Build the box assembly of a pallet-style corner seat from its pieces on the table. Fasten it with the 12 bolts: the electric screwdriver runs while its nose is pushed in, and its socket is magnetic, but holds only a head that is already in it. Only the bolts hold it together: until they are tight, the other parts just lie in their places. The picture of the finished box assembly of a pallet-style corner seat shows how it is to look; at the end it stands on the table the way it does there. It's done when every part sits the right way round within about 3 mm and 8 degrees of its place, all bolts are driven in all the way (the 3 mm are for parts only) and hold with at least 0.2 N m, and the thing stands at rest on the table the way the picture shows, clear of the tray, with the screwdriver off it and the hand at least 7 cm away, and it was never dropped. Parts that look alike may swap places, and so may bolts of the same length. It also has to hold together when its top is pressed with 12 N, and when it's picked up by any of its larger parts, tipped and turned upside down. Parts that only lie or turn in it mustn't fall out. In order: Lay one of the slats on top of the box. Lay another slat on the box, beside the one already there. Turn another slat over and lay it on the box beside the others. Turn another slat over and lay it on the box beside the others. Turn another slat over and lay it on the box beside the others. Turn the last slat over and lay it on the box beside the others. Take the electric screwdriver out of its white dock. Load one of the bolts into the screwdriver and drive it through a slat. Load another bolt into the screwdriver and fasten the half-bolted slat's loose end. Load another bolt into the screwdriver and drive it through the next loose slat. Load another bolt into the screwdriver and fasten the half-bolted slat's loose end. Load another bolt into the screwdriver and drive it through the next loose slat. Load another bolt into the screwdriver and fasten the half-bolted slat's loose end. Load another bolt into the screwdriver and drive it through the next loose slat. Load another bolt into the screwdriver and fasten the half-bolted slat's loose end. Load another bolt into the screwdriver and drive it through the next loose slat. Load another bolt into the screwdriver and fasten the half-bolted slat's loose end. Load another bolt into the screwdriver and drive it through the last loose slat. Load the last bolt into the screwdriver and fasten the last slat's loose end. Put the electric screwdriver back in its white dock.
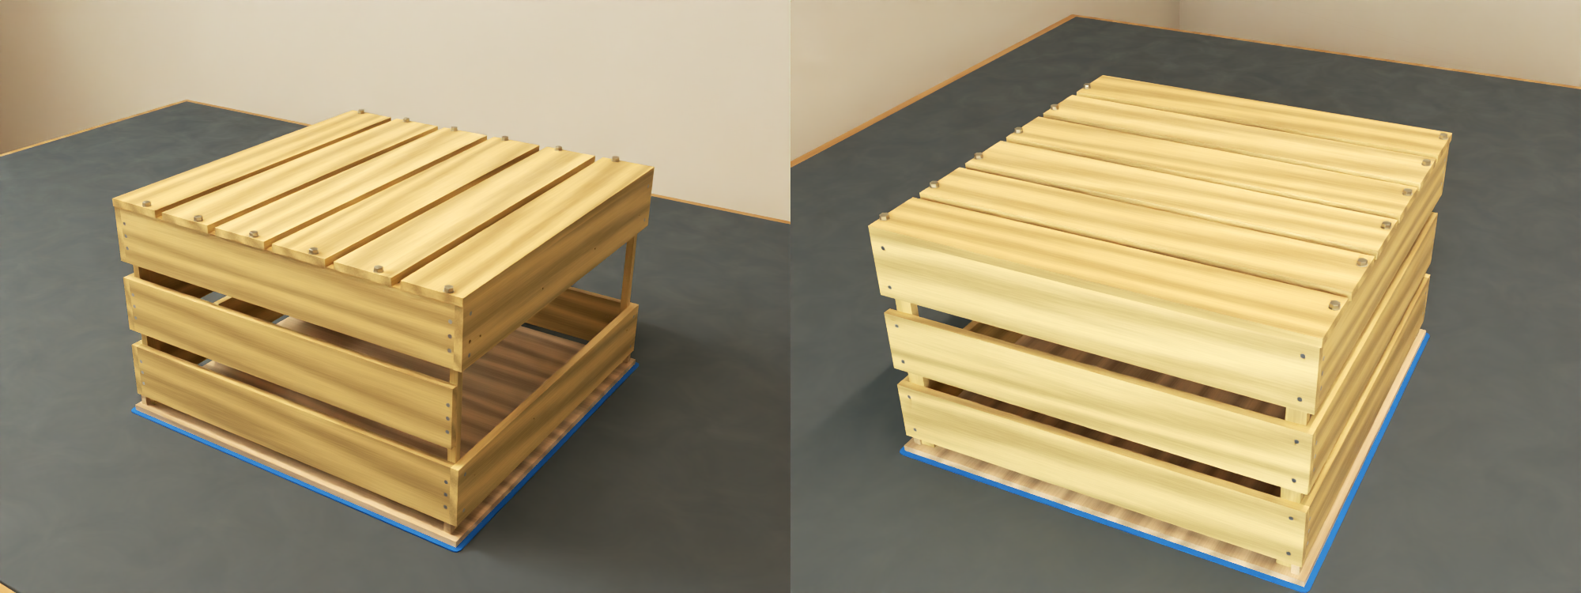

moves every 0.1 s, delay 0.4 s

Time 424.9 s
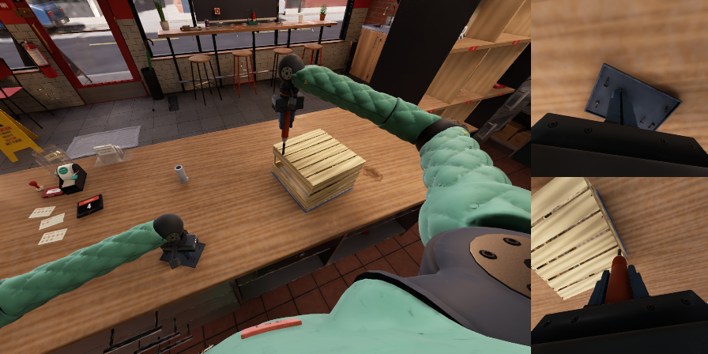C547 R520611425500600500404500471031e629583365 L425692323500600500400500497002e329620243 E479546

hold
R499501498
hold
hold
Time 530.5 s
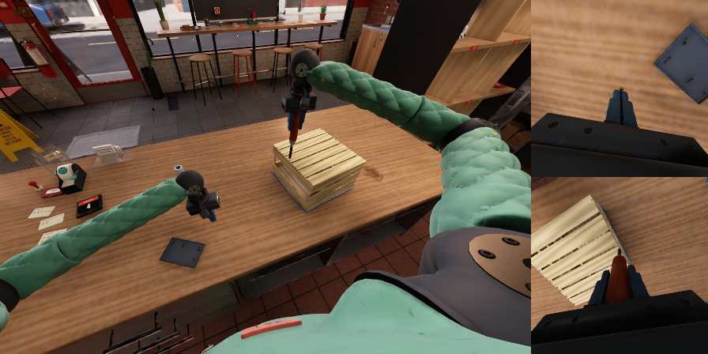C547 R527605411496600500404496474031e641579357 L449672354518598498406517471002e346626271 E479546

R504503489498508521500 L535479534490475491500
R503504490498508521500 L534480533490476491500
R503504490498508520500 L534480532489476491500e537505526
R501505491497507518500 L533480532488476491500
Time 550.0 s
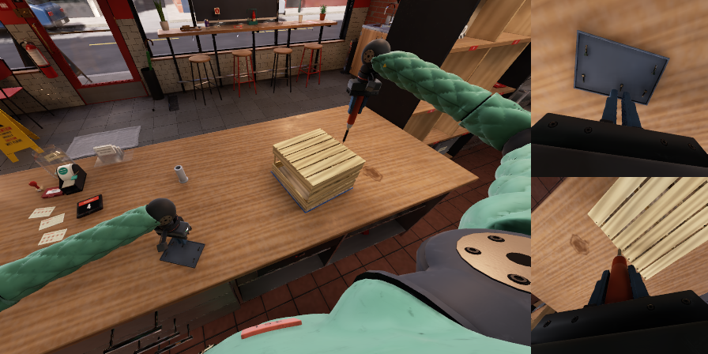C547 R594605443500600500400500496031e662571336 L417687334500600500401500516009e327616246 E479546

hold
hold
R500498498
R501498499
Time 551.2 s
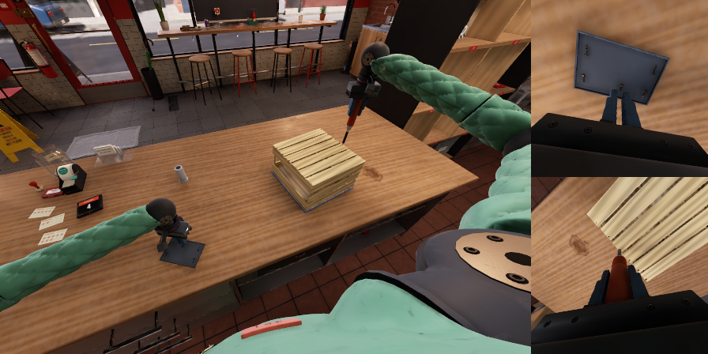C547 R594606443500600500400500496031e662571336 L417688334500600500401500516009e327616246 E479546

R501498498
R500498499
R499498500
hold
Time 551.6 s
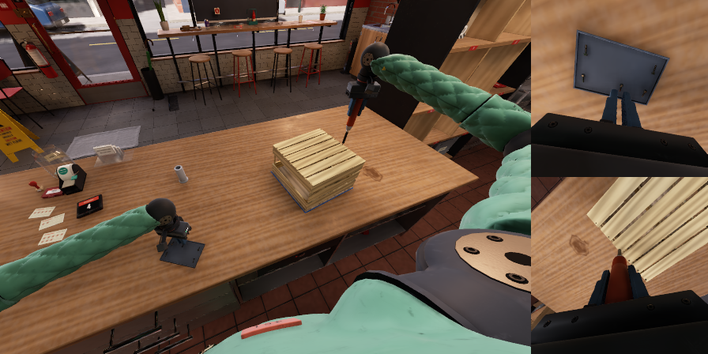C547 R594607443500600500400500496031e662571336 L416688334500600500401500516009e327616246 E479546

R499498499
R499499499
hold
R500498498
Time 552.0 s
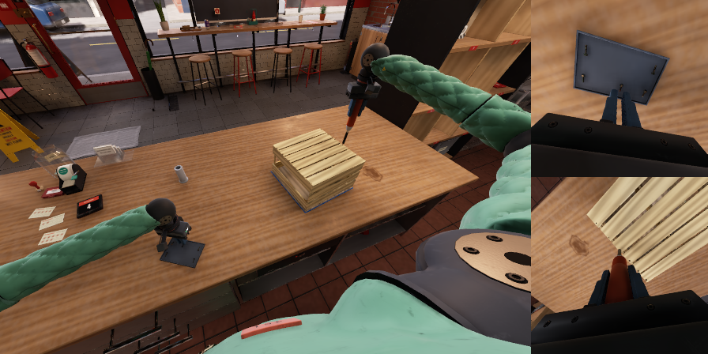C547 R595607443500600500400500496031e662572336 L416688335500600500401500516009e327616246 E479546

R500498498
R499498498
R499498499
R499498499
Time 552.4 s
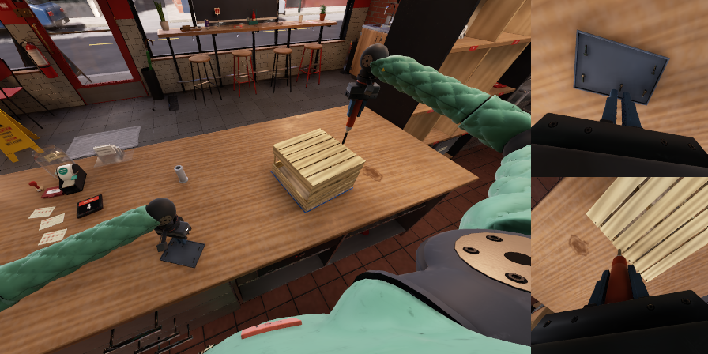C547 R594608443500600500400500496031e662572336 L416688334500600500401500516009e327616246 E479546

hold
hold
L500499499
hold
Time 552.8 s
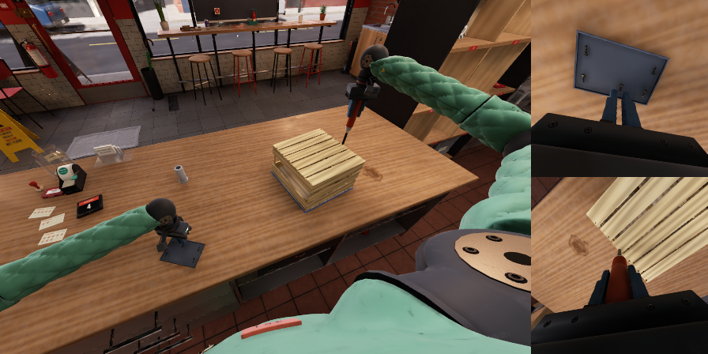C547 R594608443500600500400500496031e662572336 L416688335500600500401500516009e327616246 E479546

Re492516506
hold
hold
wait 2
R500497498
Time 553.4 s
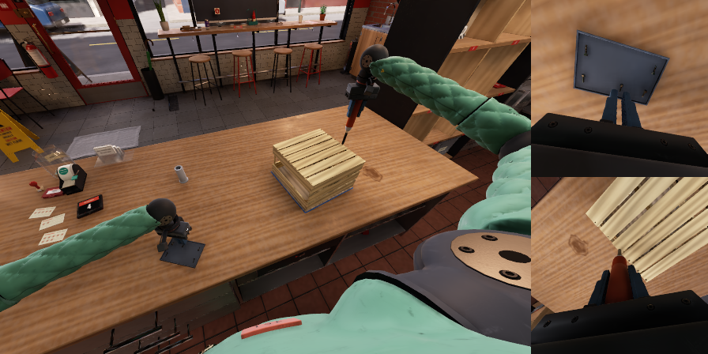C547 R594609443500600500400500496030e661574336 L417688335500600500401500516009e327616246 E479546

hold
R500498498
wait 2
R499497498
hold
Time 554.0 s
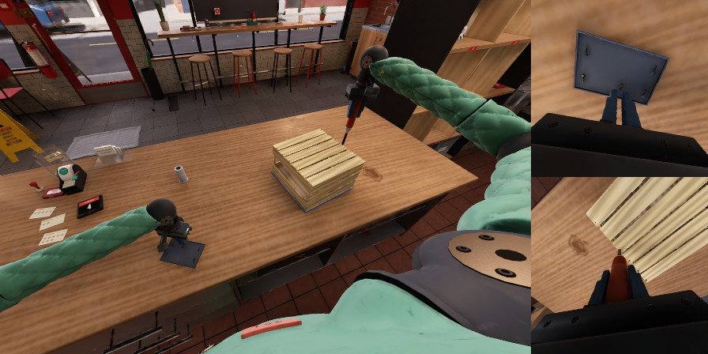C547 R594609443500600500400500496031e661575336 L417688335500600500401500516009e327616246 E479546

R500498499
hold
R500497498
R499497498
hold
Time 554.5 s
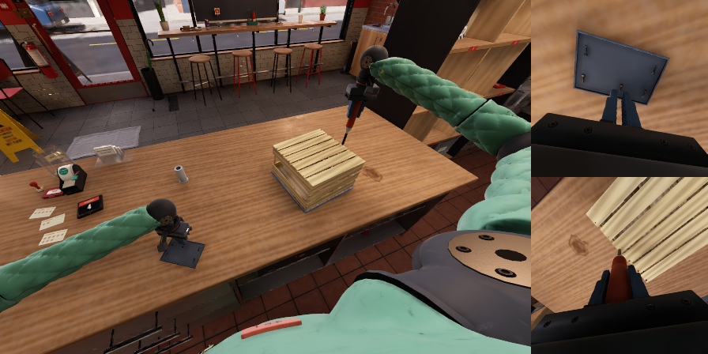C547 R594609443500600500400500496031e661575336 L417688335500600500401500516009e327616246 E479546

R499498499
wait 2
R500497498
hold
R500498498
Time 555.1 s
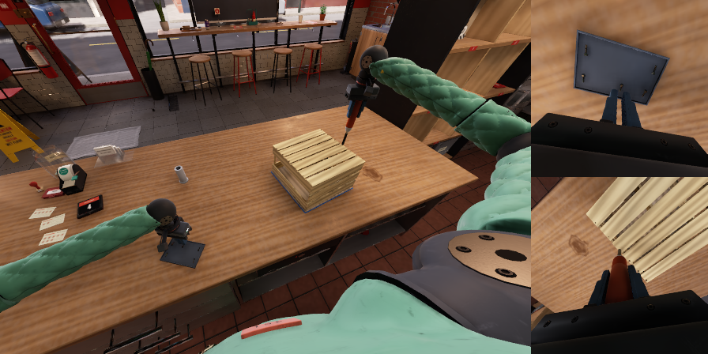C547 R594609443500600500400500496031e661575336 L417688335500600500401500516009e327616246 E479546

hold
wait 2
R499497499
hold
R499498498
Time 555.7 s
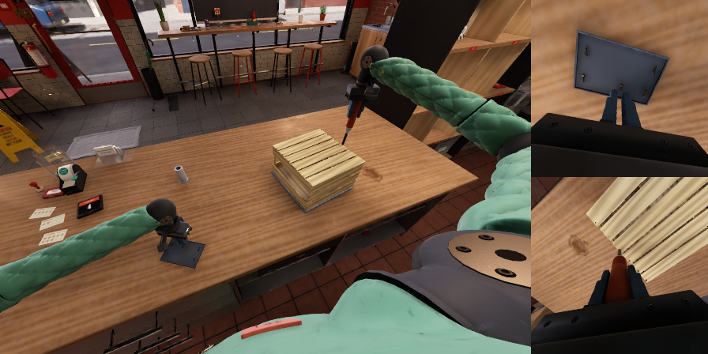C547 R594609443500600500400500496031e661575336 L417688335500600500401500516009e327616246 E479546

hold
R500497498
hold
R499498499
hold
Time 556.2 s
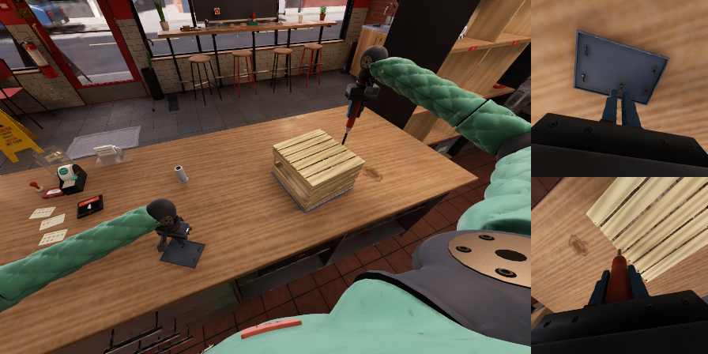C547 R594609443500600500400500496031e661575336 L417688335500600500401500516009e327616246 E479546

hold
R500497498
hold
R500498498
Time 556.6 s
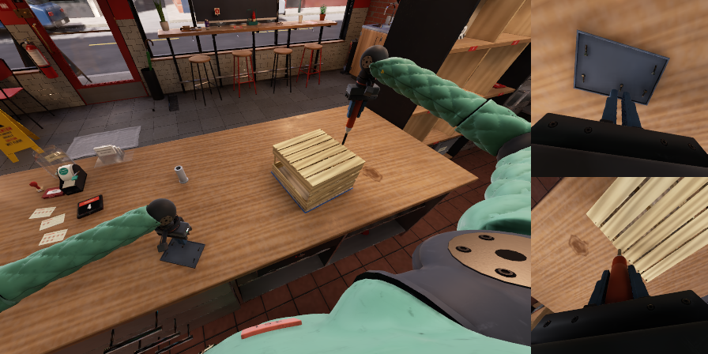C547 R594609443500600500400500496031e661575336 L417688335500600500401500516009e327616246 E479546

hold
hold
R499497499
hold
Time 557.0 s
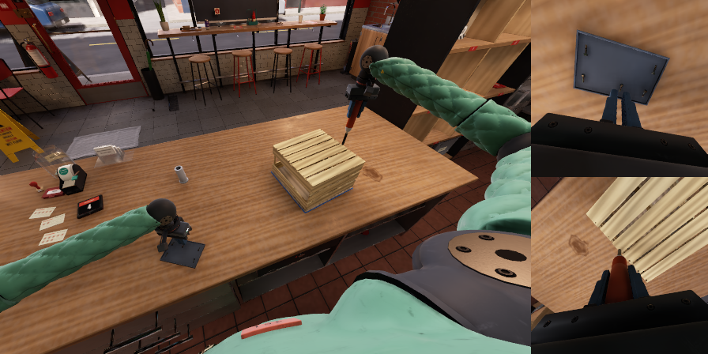C547 R594609443500600500400500496031e661575336 L417688335500600500401500516009e327616246 E479546

R499498499
R500498498
hold
R500497498
hold
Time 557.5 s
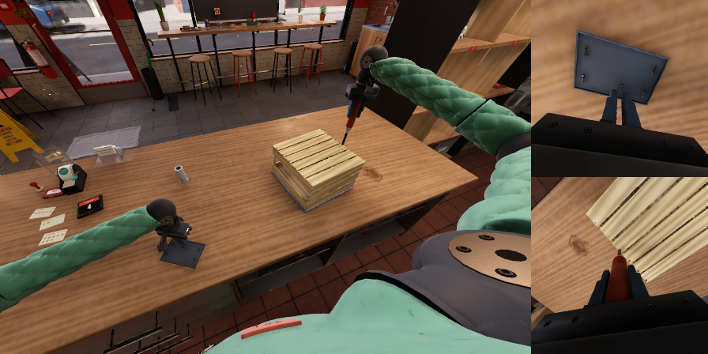C547 R594609443500600500400500496031e661575336 L417688335500600500401500516009e327616246 E479546

R499498499
hold
hold
R500497498
hold
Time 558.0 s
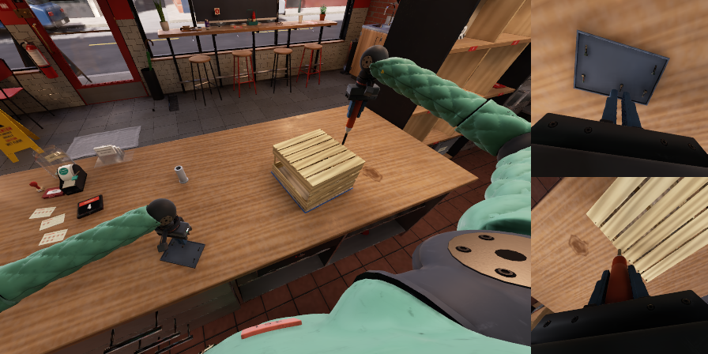C547 R594609443500600500400500496031e661575336 L417688335500600500401500516009e327616246 E479546

R500498498
hold
hold
R499497499
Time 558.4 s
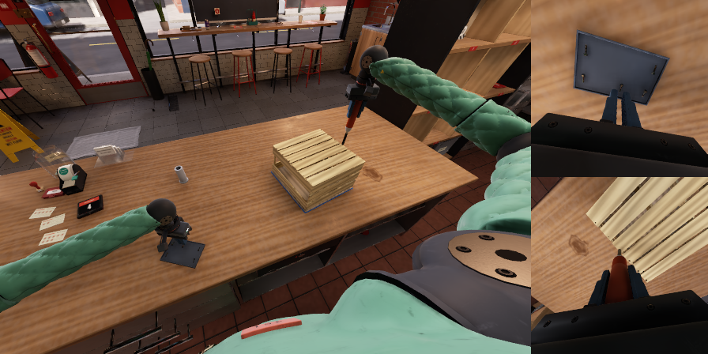C547 R594609443500600500400500496031e661575336 L417688335500600500401500516009e327616246 E479546

hold
R499498498
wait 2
R500497499
hold
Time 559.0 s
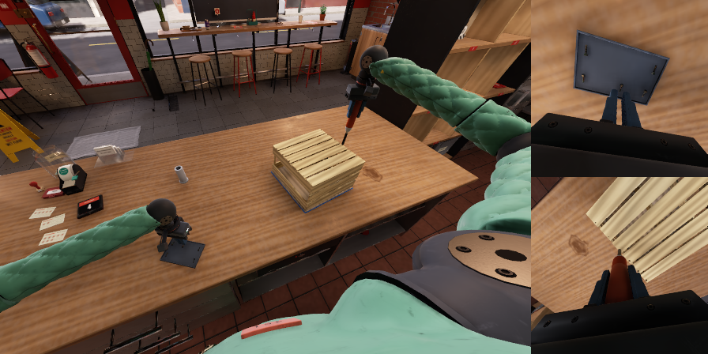C547 R594609443500600500400500496031e661575336 L417688335500600500401500516009e327616246 E479546

R499498498
R499498498
hold
hold
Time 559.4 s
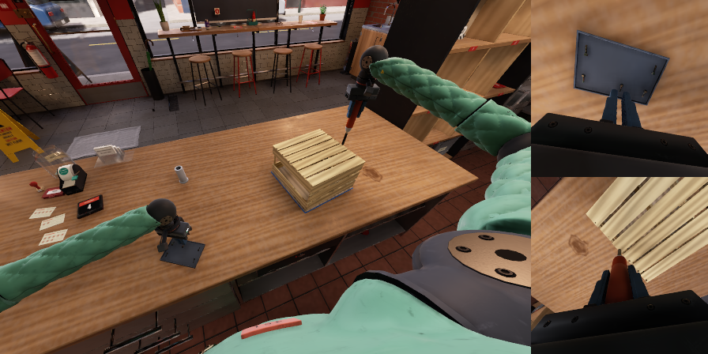C547 R594609443500600500400500496031e661575336 L417688335500600500401500516009e327616246 E479546

hold
hold
hold
R499497498
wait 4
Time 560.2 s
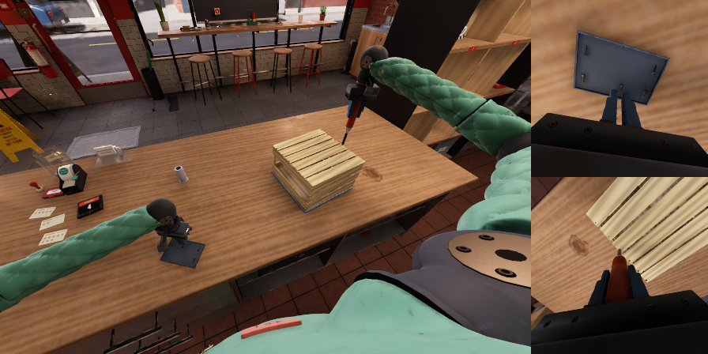C547 R594609443500600500400500496031e661575336 L417688335500600500401500516009e327616246 E479546

R500498499
hold
hold
hold
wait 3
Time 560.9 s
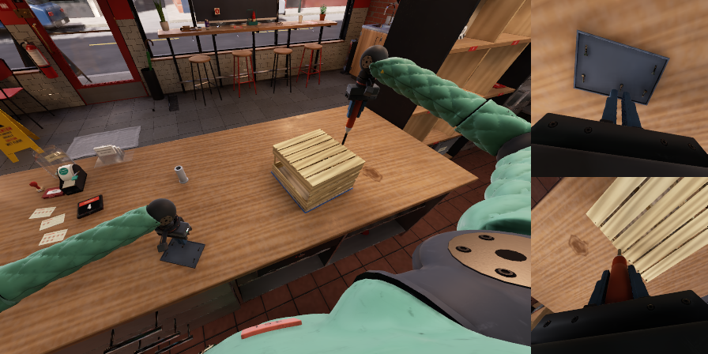C547 R594609443500600500400500496031e661575336 L417688335500600500401500516009e327616246 E479546

R500497497
hold
R500497496
hold
R499497497
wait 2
R500498500
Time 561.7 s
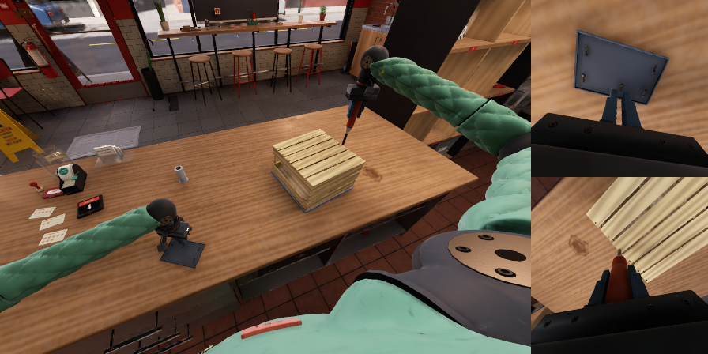C547 R595609442500600500400500496031e662575336 L417688335500600500401500516009e327616246 E479546

hold
R499497500
hold
R499497498
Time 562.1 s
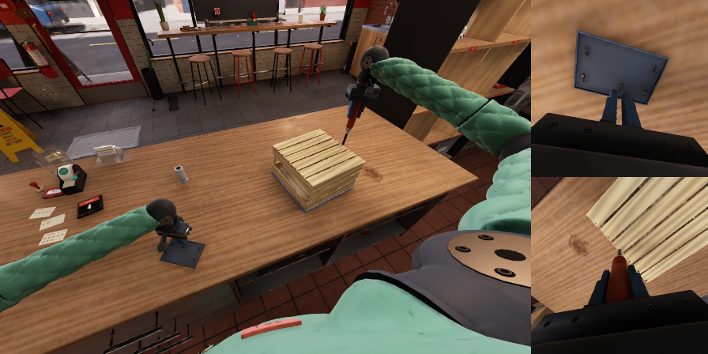C547 R594609442500600501400500496031e662575336 L417688335500600500401500516009e327616246 E479546

hold
hold
R500497498
hold
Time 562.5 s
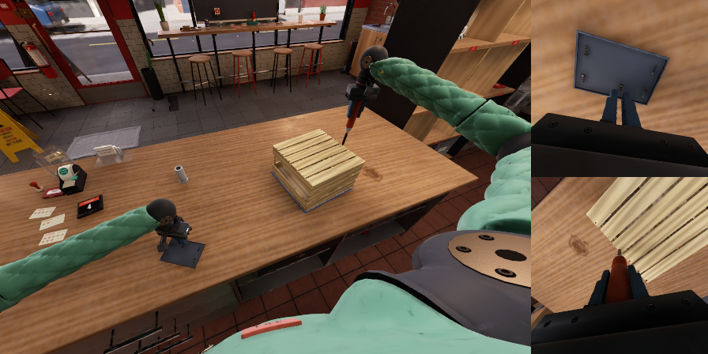C547 R594609443500600500400500496031e661575336 L416688335500600500401500516009e327616246 E479546

hold
hold
hold
hold
hold
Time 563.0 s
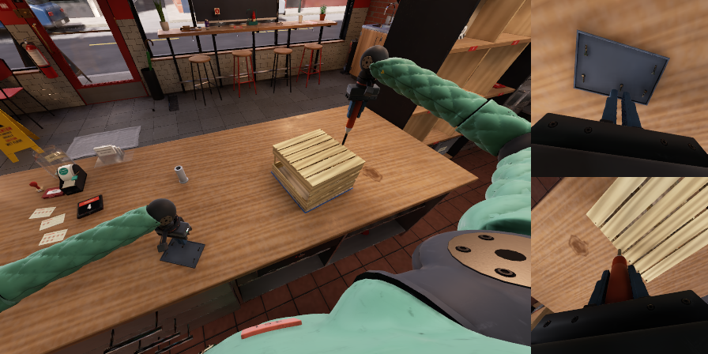C547 R594609443500600500400500496031e661575336 L417688335500600500401500516009e327616246 E479546

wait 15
R499499498 L500501499500501500500
R499500498 L499502499500502500500
R500501498 L499504499500502500500
R500502499 L500504499500502500500
R500502499 L500505500
L499504500500501500500
L499504499
L500503499
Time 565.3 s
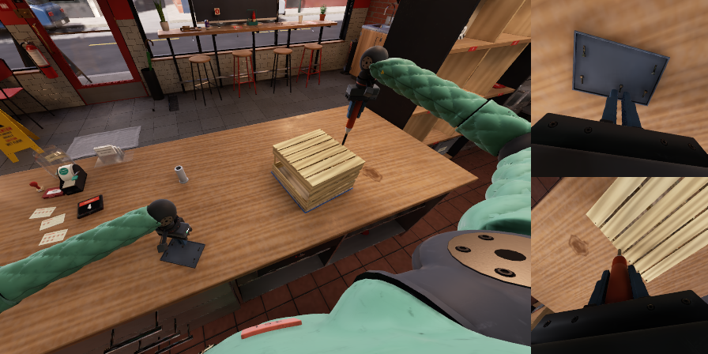C547 R595609443500600501400500496031e662575336 L416690335500600500402500518009e328616246 E479546

R500502498 L500503499
L500502500
hold
R499501499
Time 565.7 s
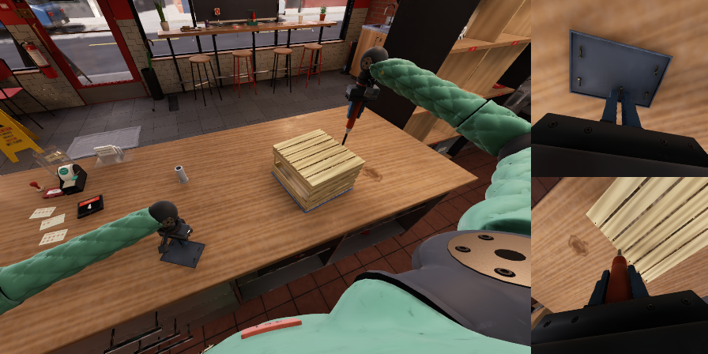C547 R595609443500600500400500496031e662575336 L416692335500600500402500519009e328617246 E479546

L500499499500500500491
hold
hold
hold
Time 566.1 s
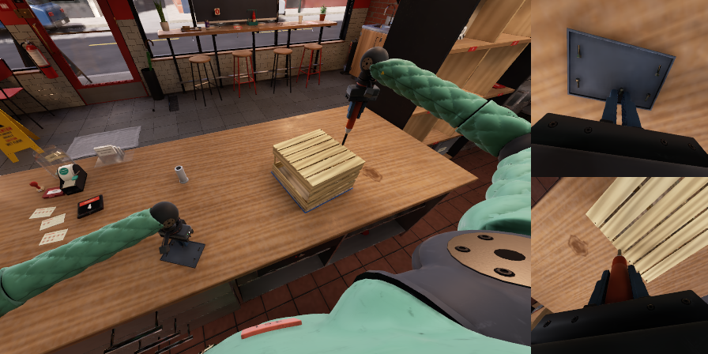C547 R595609443500600500400500496031e662575336 L417693335500600500402500519009e329618247 E479546

hold
hold
R500501498
hold
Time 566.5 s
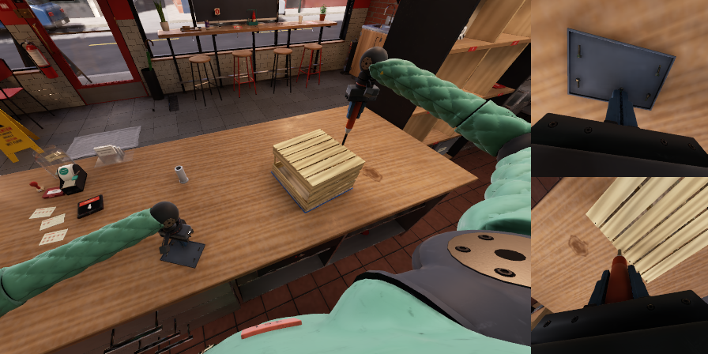C547 R595610443500600500400500496031e661575336 L417693335500600500402500519002e329618247 E479546

hold
R499501498
hold
hold
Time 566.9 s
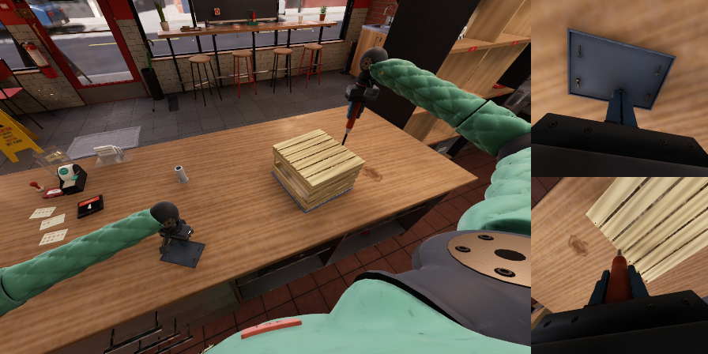C547 R595610443500600500400500496031e661575336 L417693335500600500402500519002e329618247 E479546

hold
R500502499
hold
hold
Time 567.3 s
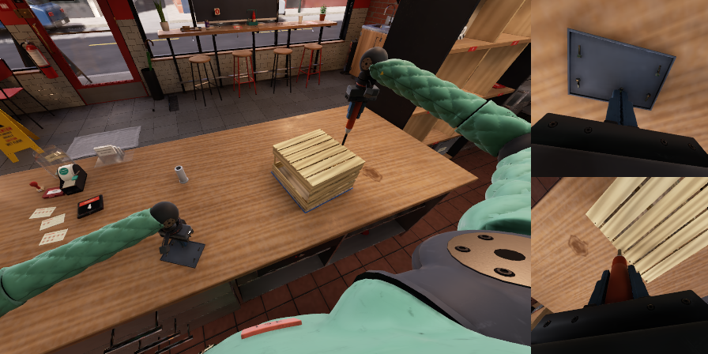C547 R595610443500600500400500496031e662575336 L417693335500600500402500519002e329618247 E479546

R499501498
hold
hold
hold
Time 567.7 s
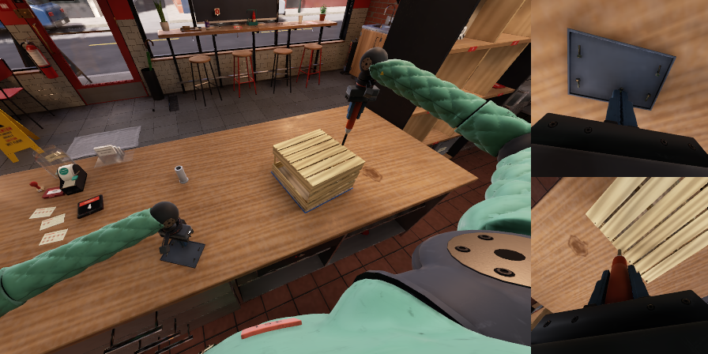C547 R595610443500600500400500496031e662575336 L417693335500600500402500519002e329618247 E479546

hold
R500501498
hold
hold
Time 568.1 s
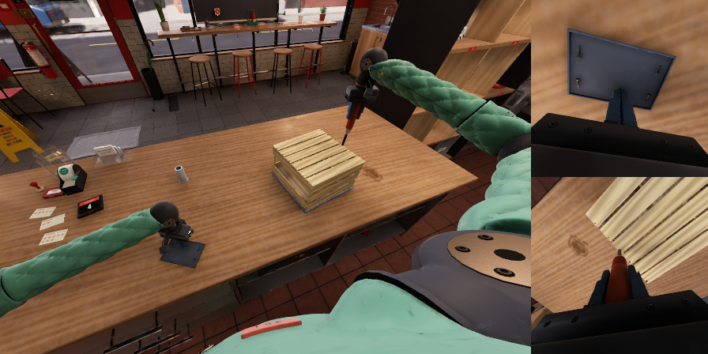C547 R595610443500600500400500496031e662575336 L417693335500600500402500519002e329618247 E479546

hold
hold
hold
hold
